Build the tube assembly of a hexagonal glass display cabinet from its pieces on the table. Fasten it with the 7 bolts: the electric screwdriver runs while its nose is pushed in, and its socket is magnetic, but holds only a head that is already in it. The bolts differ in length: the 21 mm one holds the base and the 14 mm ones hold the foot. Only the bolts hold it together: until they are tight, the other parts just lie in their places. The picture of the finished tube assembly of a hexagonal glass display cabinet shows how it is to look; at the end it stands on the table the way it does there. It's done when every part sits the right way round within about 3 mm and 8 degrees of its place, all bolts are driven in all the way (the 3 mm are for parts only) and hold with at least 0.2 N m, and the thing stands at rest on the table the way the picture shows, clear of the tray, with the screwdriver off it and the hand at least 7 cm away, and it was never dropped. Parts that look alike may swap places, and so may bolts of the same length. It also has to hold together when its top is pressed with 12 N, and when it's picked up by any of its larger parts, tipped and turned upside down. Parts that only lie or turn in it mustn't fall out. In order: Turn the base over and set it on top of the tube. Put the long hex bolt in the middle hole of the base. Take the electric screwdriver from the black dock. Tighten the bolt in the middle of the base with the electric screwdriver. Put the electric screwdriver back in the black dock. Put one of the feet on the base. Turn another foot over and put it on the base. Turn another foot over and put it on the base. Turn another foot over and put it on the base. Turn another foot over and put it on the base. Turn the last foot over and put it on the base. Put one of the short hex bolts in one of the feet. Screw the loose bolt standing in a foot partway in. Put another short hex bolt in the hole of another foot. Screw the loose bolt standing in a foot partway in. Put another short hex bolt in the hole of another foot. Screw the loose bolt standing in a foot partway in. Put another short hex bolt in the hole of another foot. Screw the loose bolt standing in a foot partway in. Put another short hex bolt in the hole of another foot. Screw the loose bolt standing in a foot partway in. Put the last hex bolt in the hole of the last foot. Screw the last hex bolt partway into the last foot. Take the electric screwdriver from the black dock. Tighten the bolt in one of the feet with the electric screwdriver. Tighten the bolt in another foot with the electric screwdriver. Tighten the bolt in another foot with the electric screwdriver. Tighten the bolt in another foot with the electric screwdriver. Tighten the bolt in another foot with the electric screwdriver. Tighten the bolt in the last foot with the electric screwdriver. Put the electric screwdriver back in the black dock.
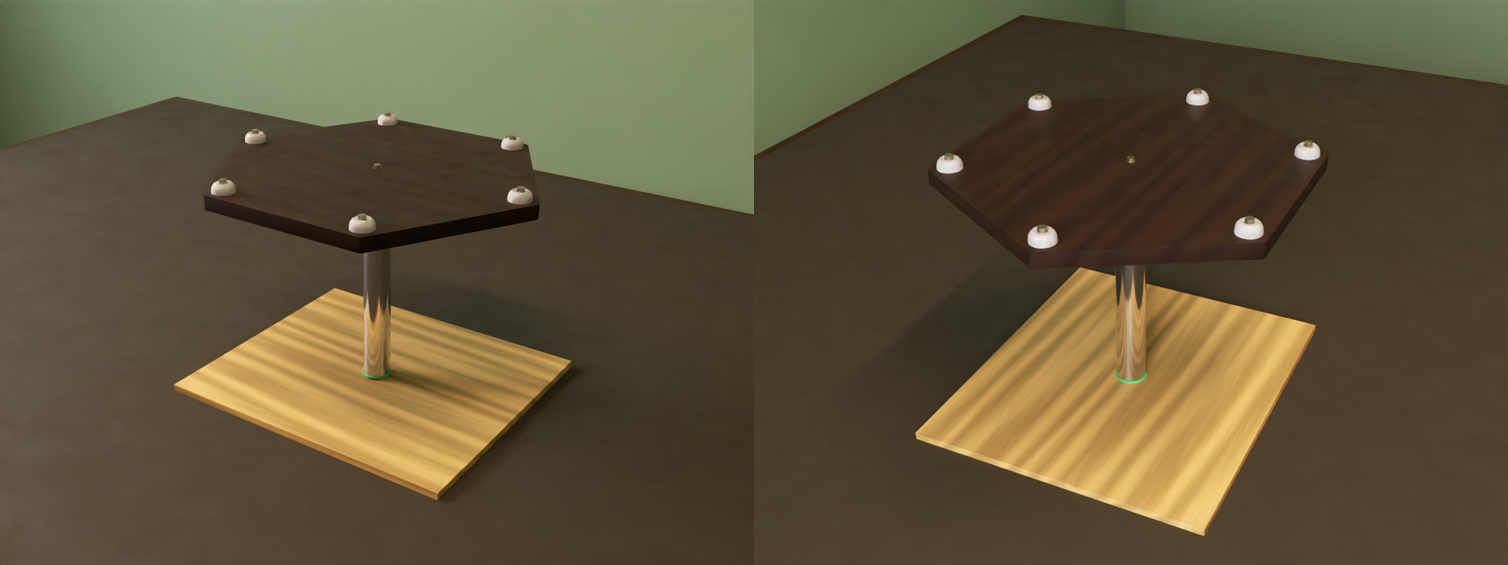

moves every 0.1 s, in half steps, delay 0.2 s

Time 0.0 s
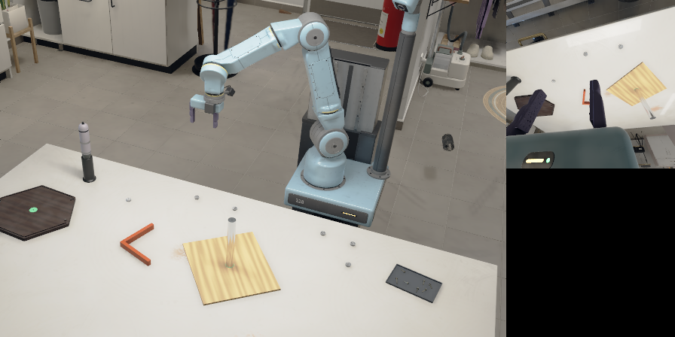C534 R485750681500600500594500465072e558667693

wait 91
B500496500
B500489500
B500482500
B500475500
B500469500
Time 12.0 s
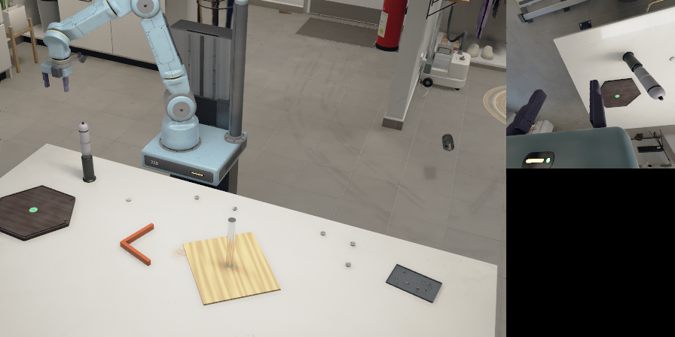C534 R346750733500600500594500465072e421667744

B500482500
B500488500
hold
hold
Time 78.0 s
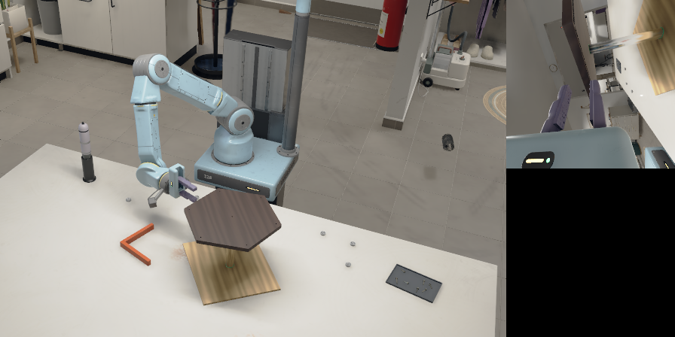C534 R475773610575500434501600500030e434703685

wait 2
R500498500
R500488500e496490503
R500474500e496474503
R500462500e497460501
R500452500e498450499
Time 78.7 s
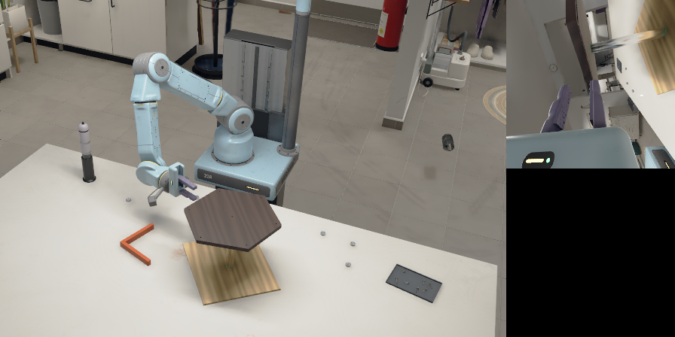C534 R475771610575500434501600500030e434702685

R500442500e500440500
R500438500e498436499
R500434500e496430495
R500434500e492430493
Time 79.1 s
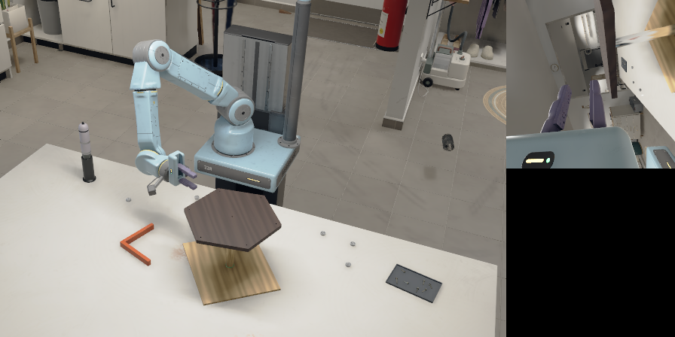C534 R475760610575500434501600500030e435692686

R500442500e488434489
R500448500e483438486
R500458500e482448483
R500472500e482460483
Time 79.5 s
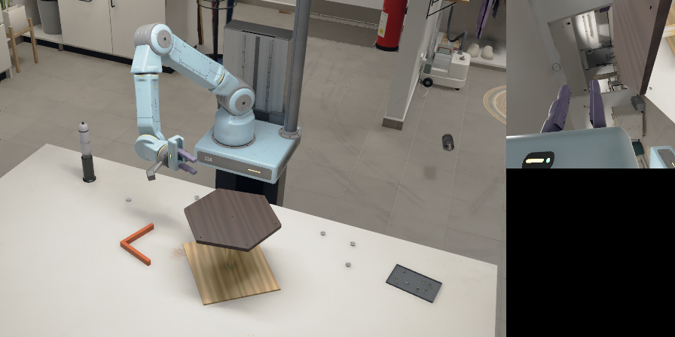C534 R475746610575499434501600500030e436679687

R500488500e484476484
R500498500
hold
hold
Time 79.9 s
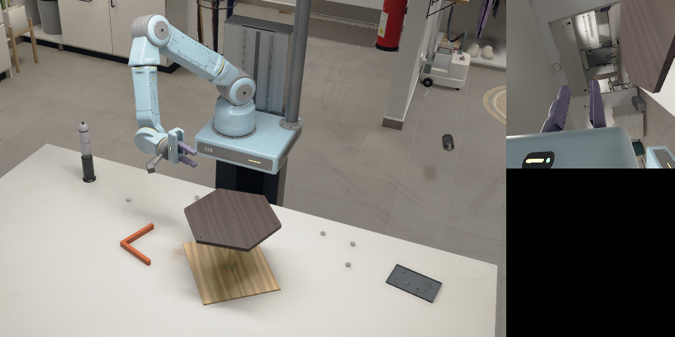C534 R475741610575500434501600500030e435671686

hold
hold
hold
hold
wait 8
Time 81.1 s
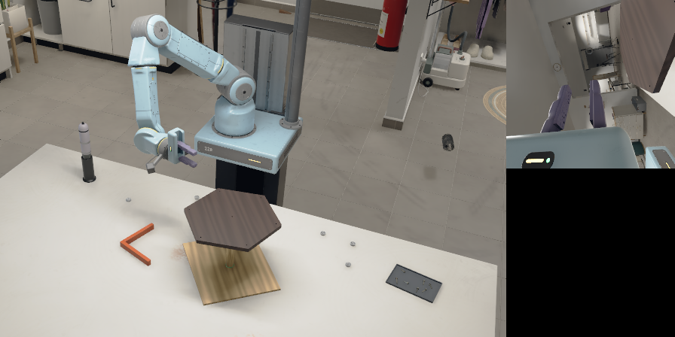C534 R475741610575500434501600500030e434671686

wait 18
B500504500
B500516500
B500531500
B499539500
B499537500
B500525500
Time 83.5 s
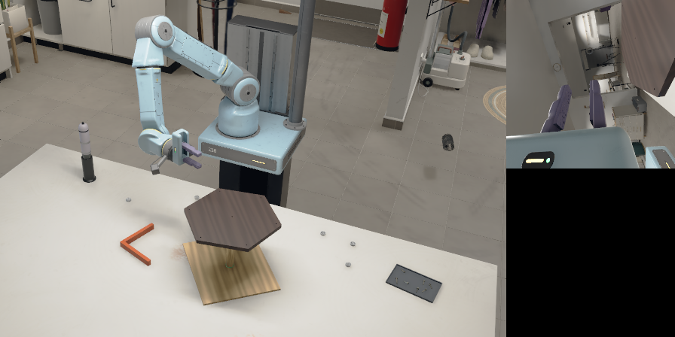C534 R481741608575500434501600500030e440671683

hold
hold
hold
hold
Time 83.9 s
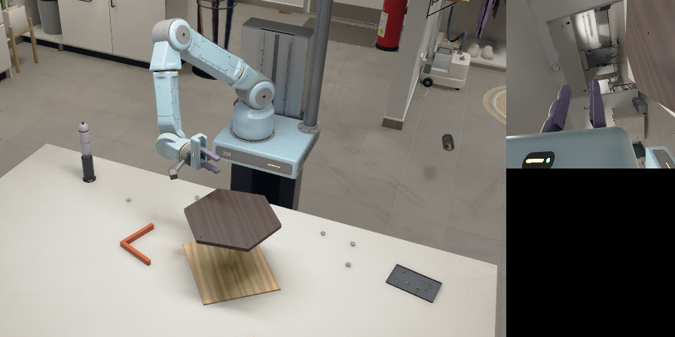C534 R493741604575500434500600500030e451671679

hold
hold
hold
hold
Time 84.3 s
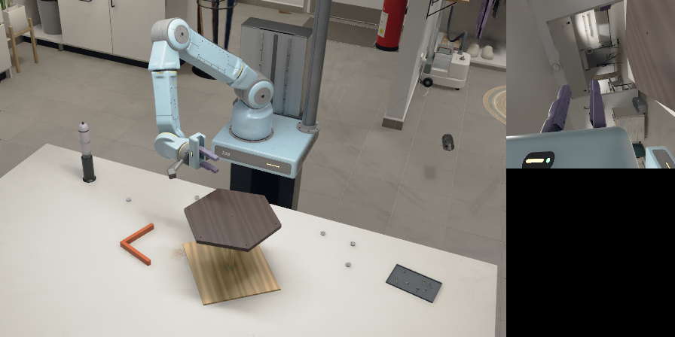C534 R491741605575500434501600500030e451671680

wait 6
R500500500500500500482
R504502500498498504500
R509504500494494506500
R521506500488486514500
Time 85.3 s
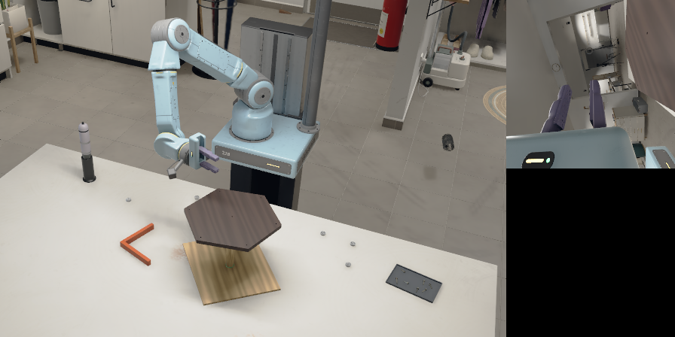C534 R491741604575500434501600500024e451671680

R532512499481476522500
R541518500478470529500
R546522500473466533500
R547522501470464534500
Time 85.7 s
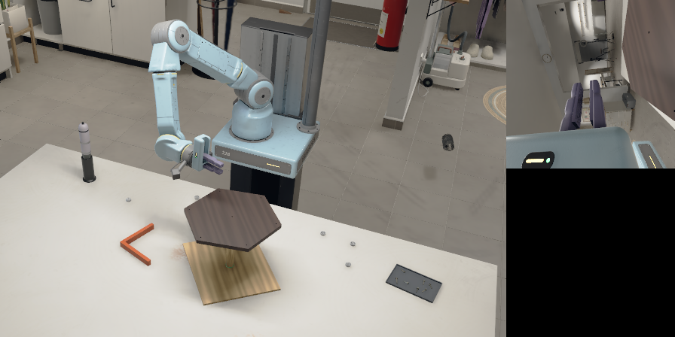C534 R496743604581502442491599491012e451673677

R550524500469460533500
R547526501469460531500
R543526501468460530500
R543522501468460530500
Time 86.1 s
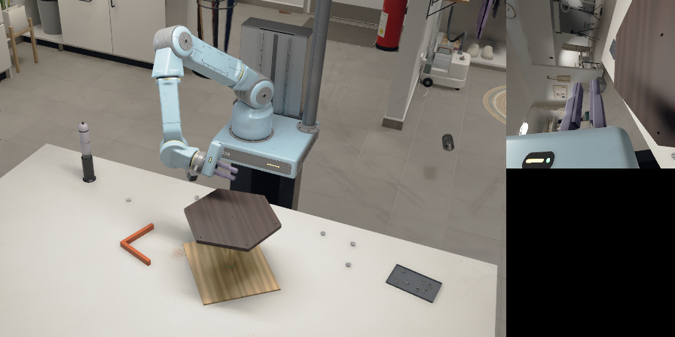C534 R506748604592514464473590465012e454675671

R543522501467460528500
R543522501468458526500
R541524500468456526500
R541524500466456525500e532506470
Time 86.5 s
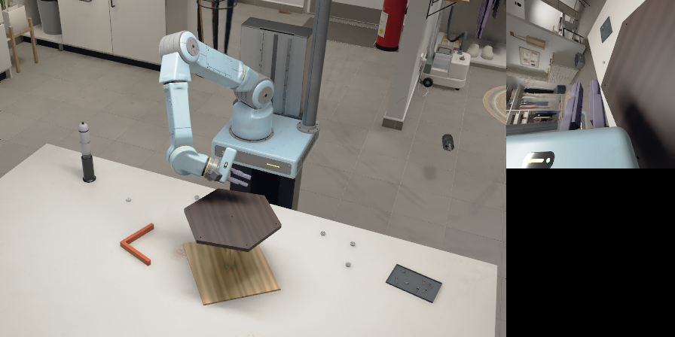C534 R516753604595530487469570436012e459676664

R540524501467456523500
R538522500468454521500
R539522499469454520500
R539524499469452520500
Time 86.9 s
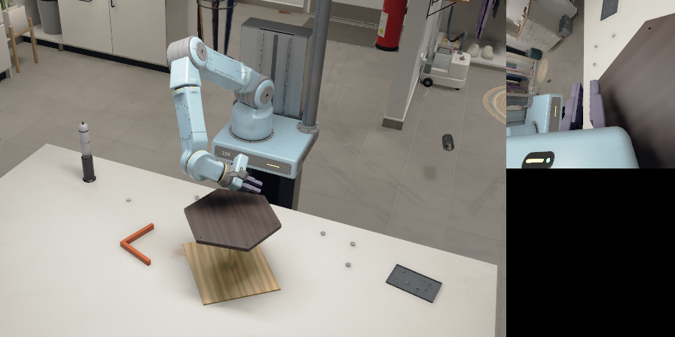C534 R525758605588546508484547413012e466677657

R537522499470452518500
R537522499471450516500
R538522498471450516500
R536522497472450514500
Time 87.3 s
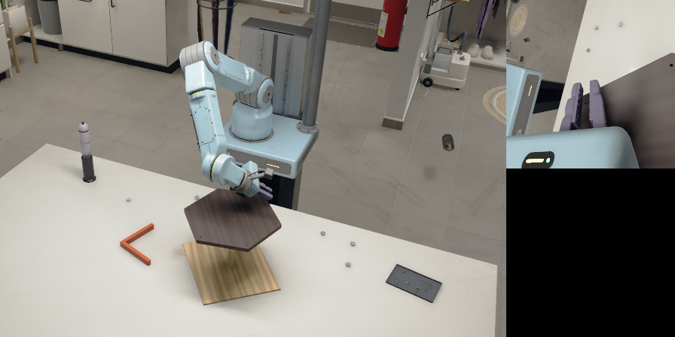C534 R533763604574562525512524404012e476678650

R536520497473450513500
R536520497475450513500
R537520495475448512500e550506479
R536522497476448510500
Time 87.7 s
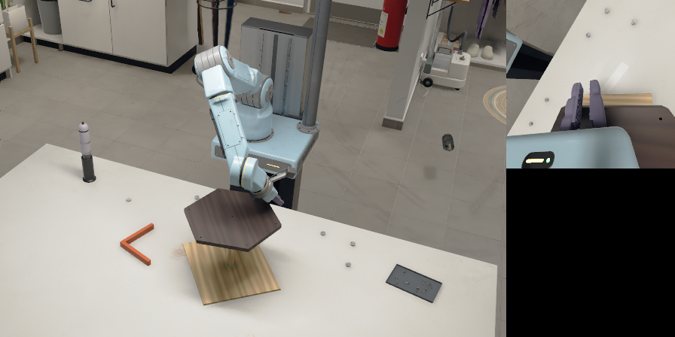C534 R541768604555576535547507412012e488679644

R535522494478446511500
R539522496477444513500
R537520495478446511500
R535520494481446510500
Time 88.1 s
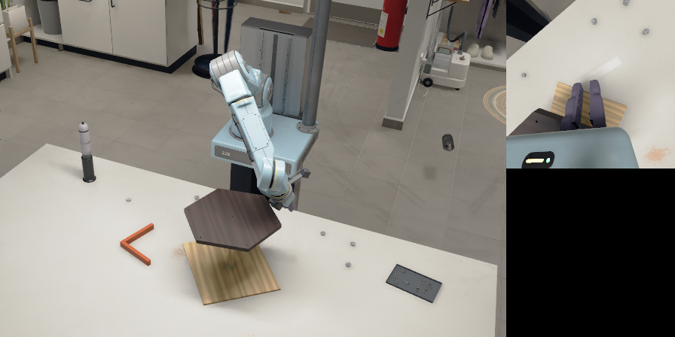C534 R549773603533586539578499437012e499680640

R535520494484446509500
R538518493484444509500
R536518492483444511500
R539520491485444510500e556512494
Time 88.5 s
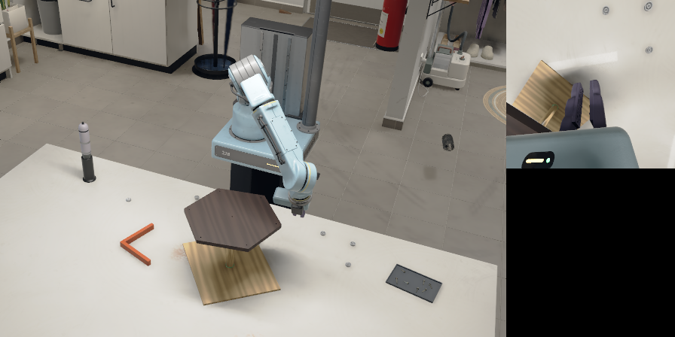C534 R557777601511593534597498474012e512682637

R541520491485442510500
R539518491487444511500
R539518491487442511500
R538520489489442512500
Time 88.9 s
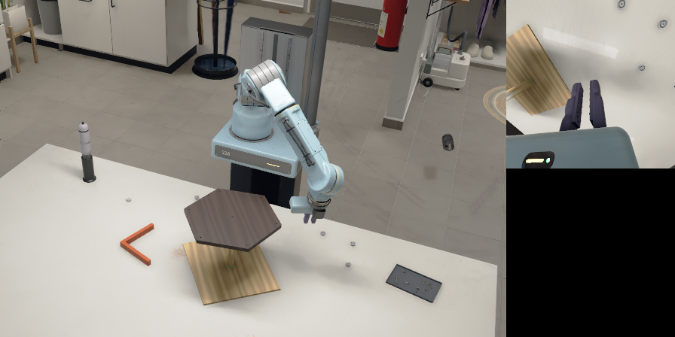C534 R565782599491597524598505517012e525684635

R538520489491442513500
R541518491491444513500
R541518491491442513500
R543518492492442514500e550518509
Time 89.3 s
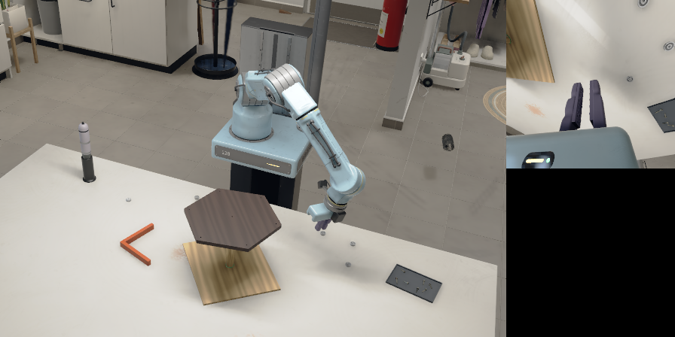C534 R573786597475596508581516556012e538687636

R544520490492442514500
R544518490494444515500
R544518490493444517500
R546520491492444519500
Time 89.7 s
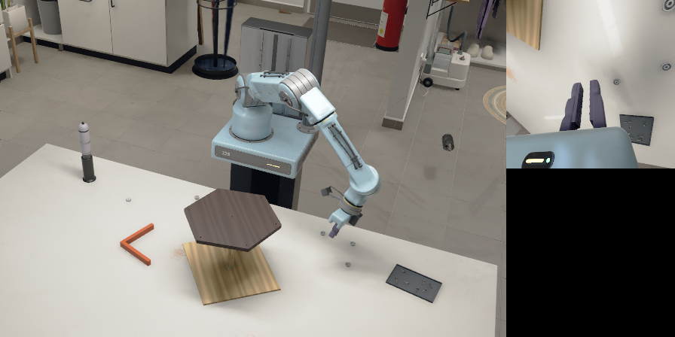C534 R582790594465593489547527584012e550691638

R546520491494444519500
R544518490494444519500
R547520489496444520500
R547518489496446520500
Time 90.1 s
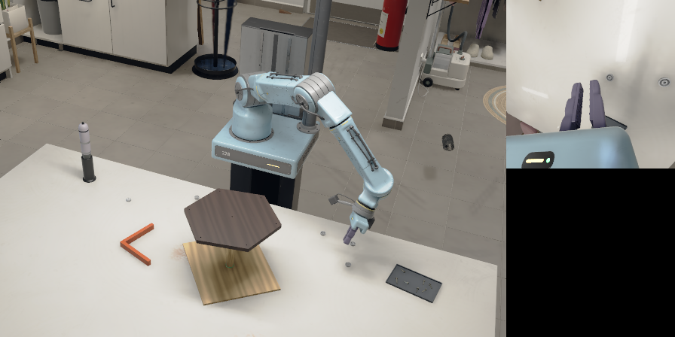C534 R592794592461587470505534594012e561695641

R547520489495446522500
R548520492492446523500e539526516
R550520491492446523500
R550520491493446526500
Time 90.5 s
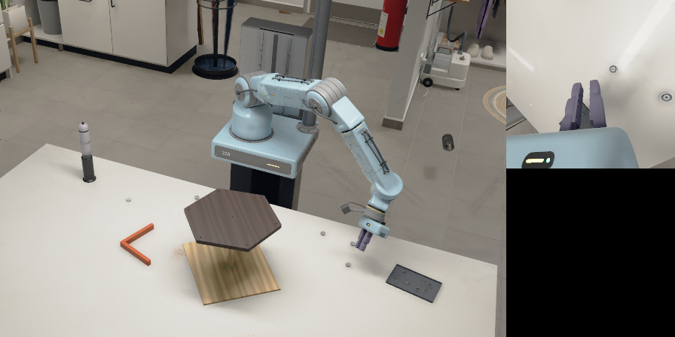C534 R602798589464580452461534585012e572700645

R551518489493446526500
R551520489492448527500
R551520489490450527500
R553522490490448527500
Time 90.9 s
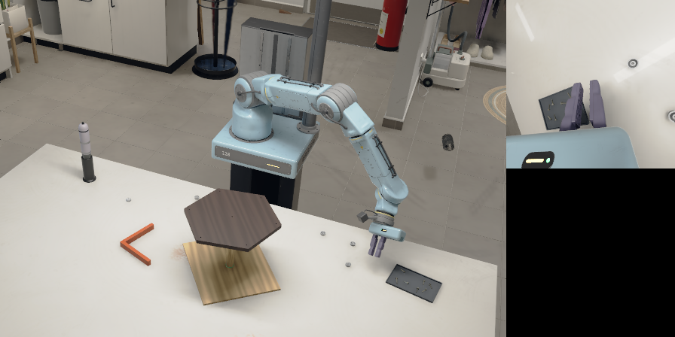C534 R613803587474571435424526559012e580706649

R553518490489450528500
R547520493490458527500
R539522496491466520500
R524522497495476513500
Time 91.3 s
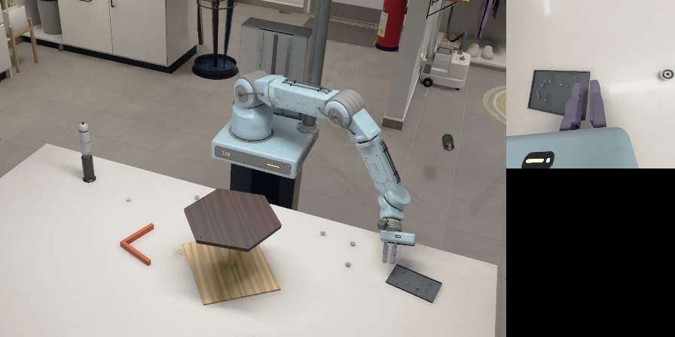C534 R625807585487562423404510525012e588713653

R513518498497488505500
R504510500499496502500
R500504500
hold
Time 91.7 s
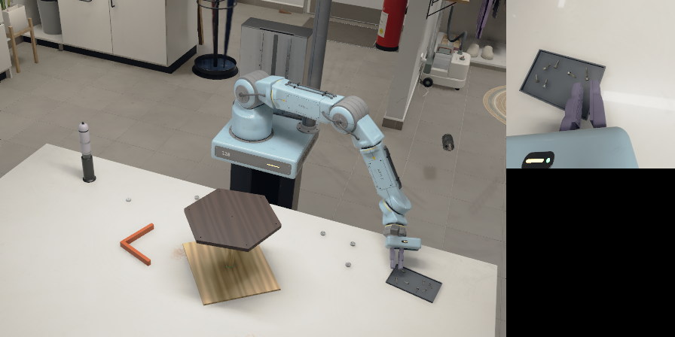C534 R631811584495558418400500507012e591719656

hold
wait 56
R500502496
R499506488500504500500
R500508479500510500500
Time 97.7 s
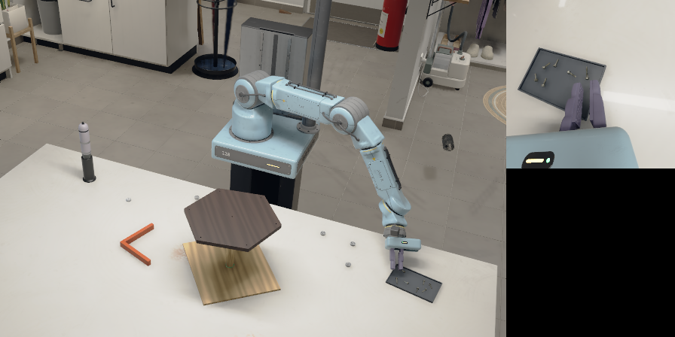C534 R631812584495557418400500506012e591719656

R501512473500512500500
R502510479500508500500
R501510489500504500500
R502506496498502499500
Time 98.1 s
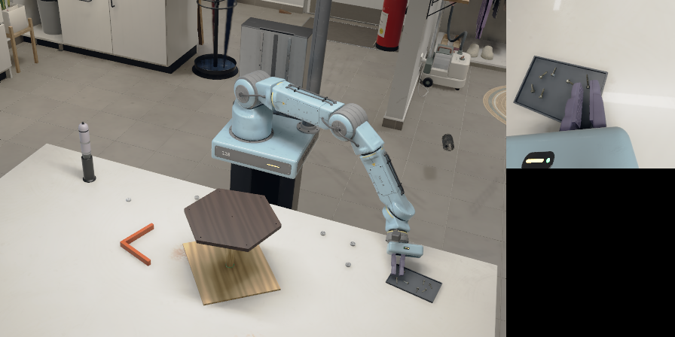C534 R631814579489558419401500513012e591724654

R500504500
hold
hold
hold
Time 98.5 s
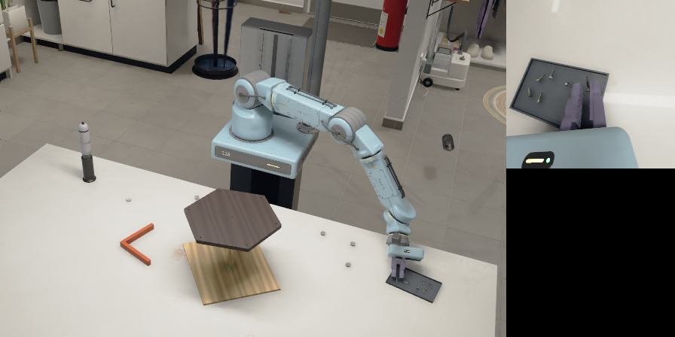C534 R631815578488557419401500514012e591727654

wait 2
R500502500
R500506500
R500506500
R500506500
R500506500
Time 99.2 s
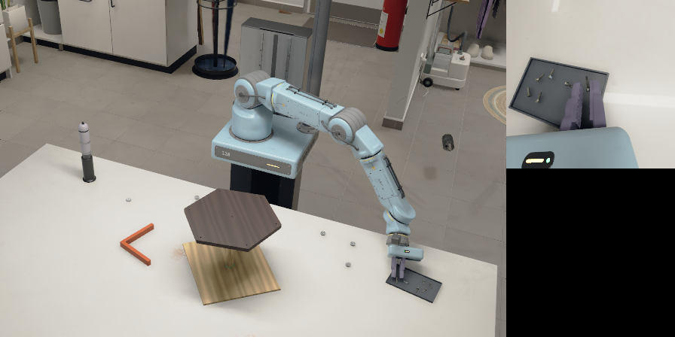C534 R631816578488557419401500514012e591728654

R500506500
R500500500
hold
hold
hold
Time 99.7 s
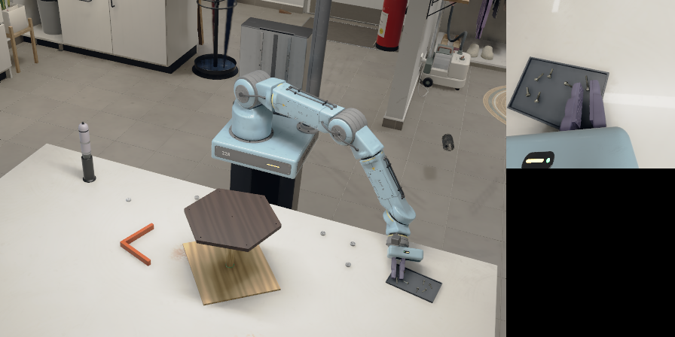C534 R631816578488557419401500514012e592728654

hold
hold
R500500500500500500488
hold
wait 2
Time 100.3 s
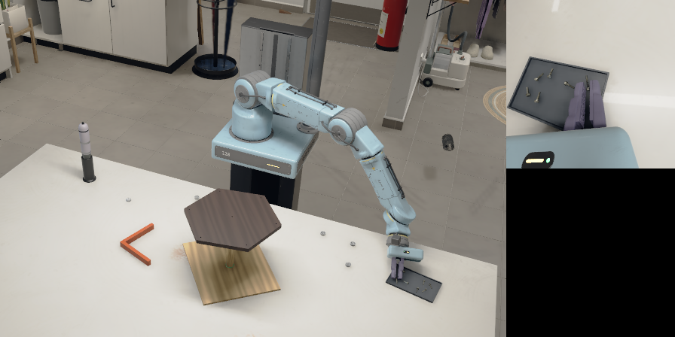C534 R631816578488557419401500514006e591728654

hold
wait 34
R500498500
R500492500
R497482501503502499500
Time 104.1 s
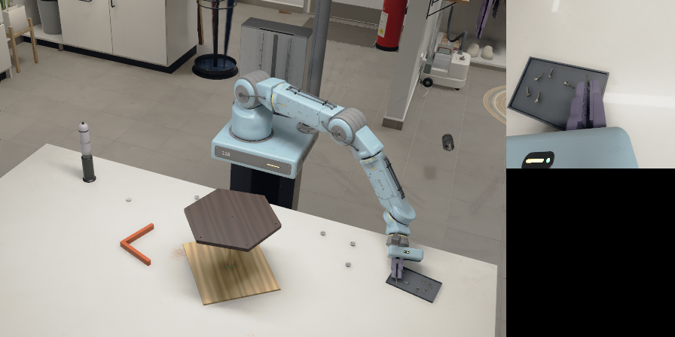C534 R631816578488557419401500514006e591728654

R487470502504508500500
R472458505507516499500
R453448511511526497500
R435442515516536495500
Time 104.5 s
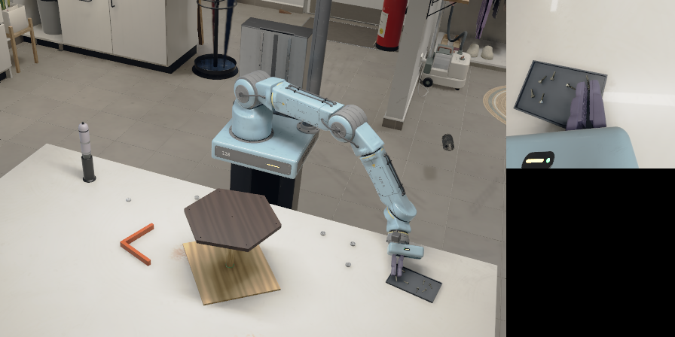C534 R630812579487558420401500517006e591724654

R424442518519542494500
R420442522520546493500
R415440522520548493500
R415440522519546490500
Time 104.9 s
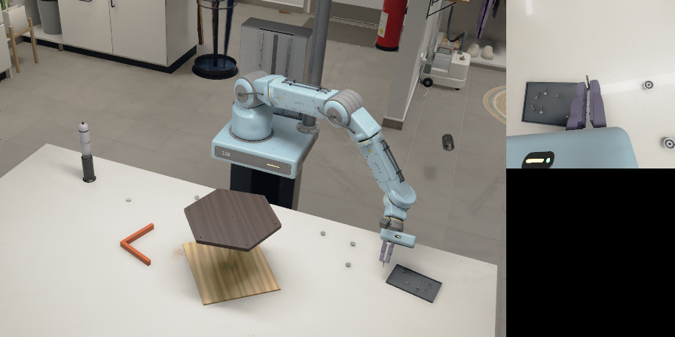C534 R617800582471567432408501540006e585709652

R419440524518546487500e434434480
R419438524517548486500
R419438524517548486500
R420438525515546485500
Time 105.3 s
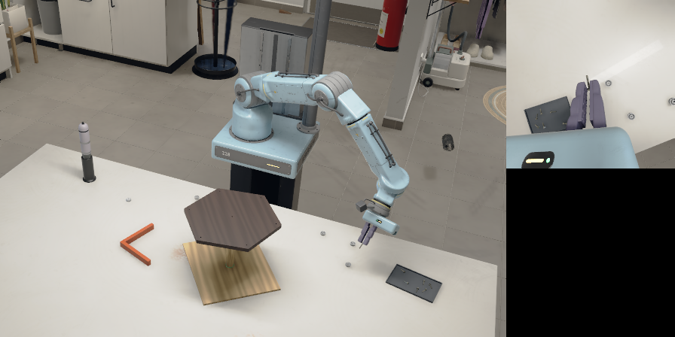C534 R599787587457578454427500568006e572694648

R421438523514546483500
R422440522512546482500
R423440520510548481500
R424444518508548481500
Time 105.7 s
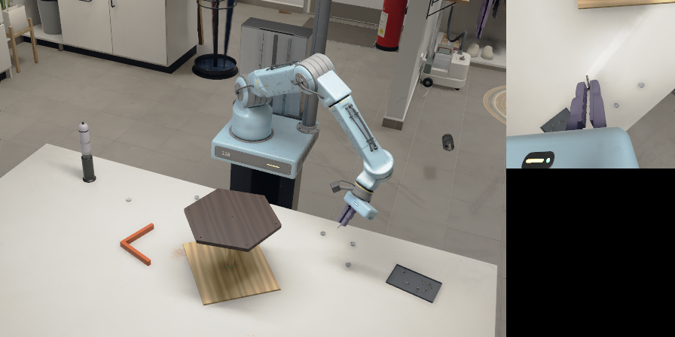C534 R582774593455587478454499589006e557680647

R422448514508546481500
R418458508507546479500
R414470499502546479500
R413484489500546479500
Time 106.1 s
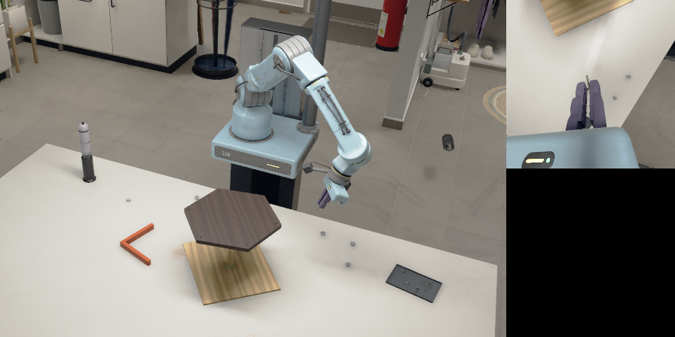C534 R566762597464593497487498599006e540669650

R410494481498546478500
R405498478498546478500e415492502
R403500477495546479500
R406500476493544480500
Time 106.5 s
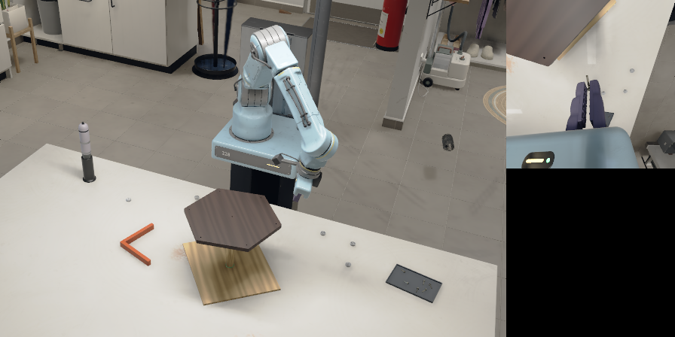C534 R547758596481598507521497598006e523663651

R408500477492546482500
R406502476489546483500
R406502476489544483500
R416504479488538484500
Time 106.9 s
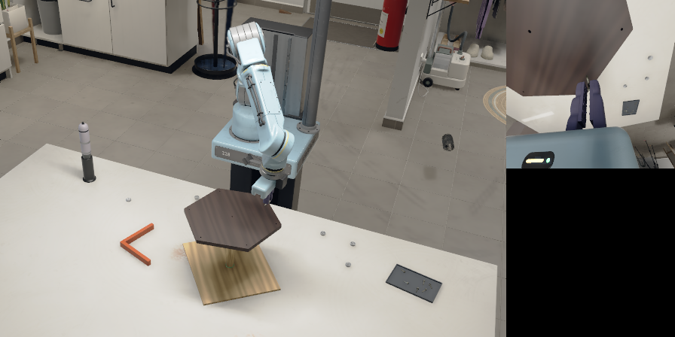C534 R527757591498600506552496585006e506662653

R433508482491532488500
R457512488493522492500
R474512493496512495500
R489510499498506499500
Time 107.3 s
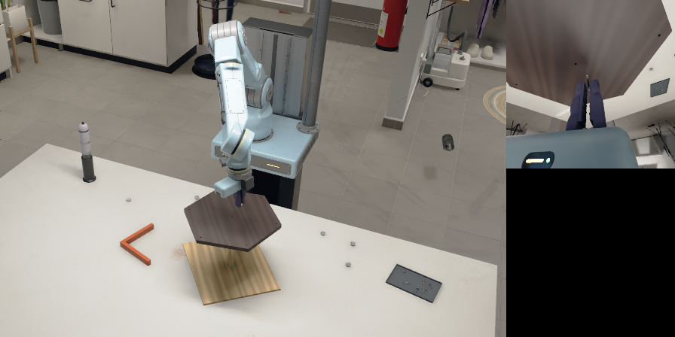C534 R509759587510599496574495567006e494663656

R498504499500502500500
hold
hold
hold
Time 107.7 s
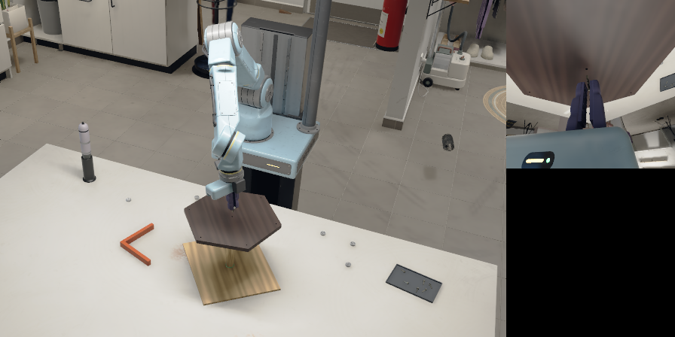C534 R505761586512599494578495562006e492664656

R500500500
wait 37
R500502500
hold
R499504502
R499506502501502498500
R497508501
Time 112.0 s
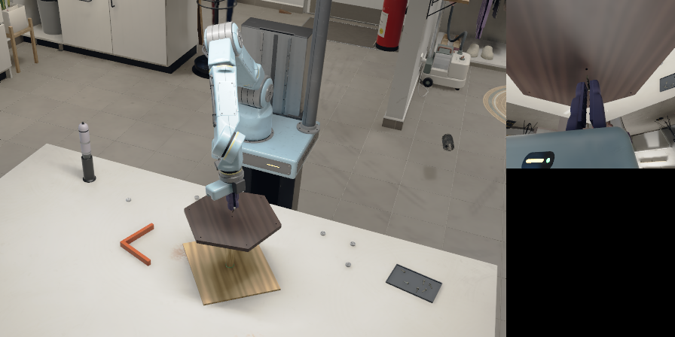C534 R505761586512599494578495562006e492664655

R497510501503500499500
R499510502503500499500
R500508500
R500506500501500498500
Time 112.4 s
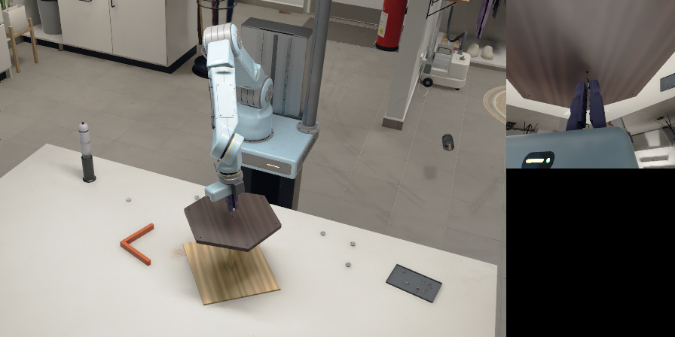C534 R505762586512599495579493561006e491665655

R500506500
R500508500
R500508500
R500506500
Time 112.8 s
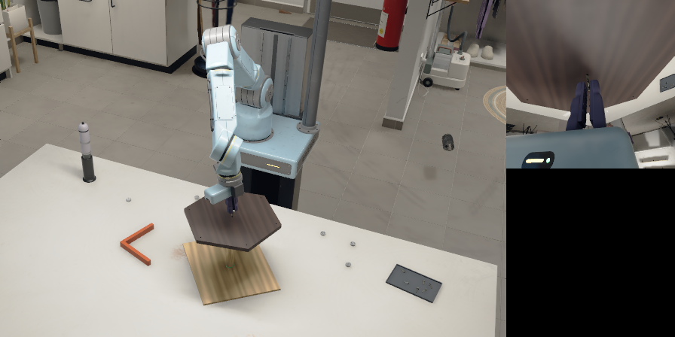C534 R505764586513599496579492561006e490666654

R500500500
hold
hold
hold
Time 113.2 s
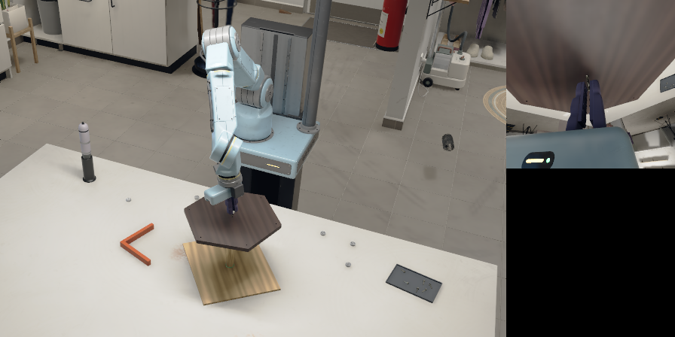C534 R505764586513599496579492561006e490666654

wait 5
R500502500
R501502498
R501502498496500498500
R500502500488500489500
R496502503480500482500
R495502504476500478500
R496502503475502479500
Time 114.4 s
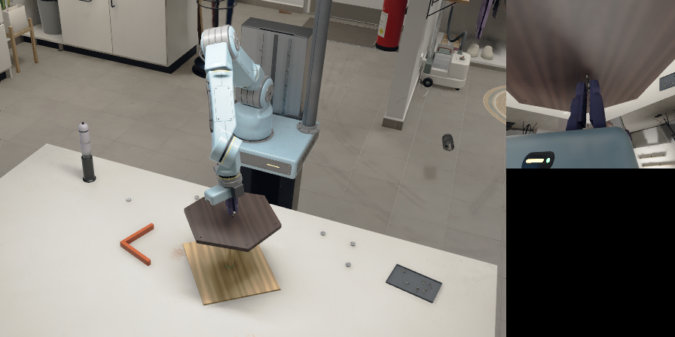C534 R505765586516598492578492562006e488666655

R496502503476502480500
R495502504476500480500
R496504503484500484500
R499504502493500492500
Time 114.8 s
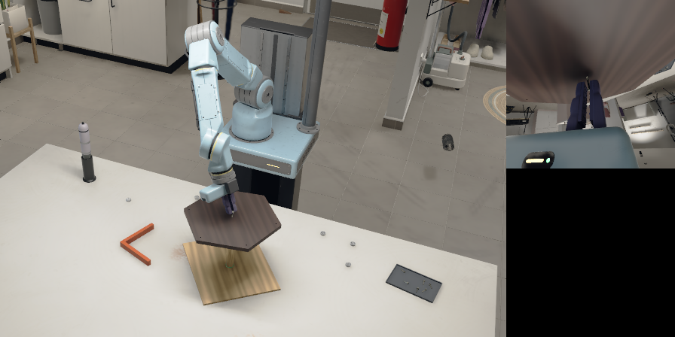C534 R504765587530592475577492563006e476666661

R500506500
R499508502
R500510500
R500508500
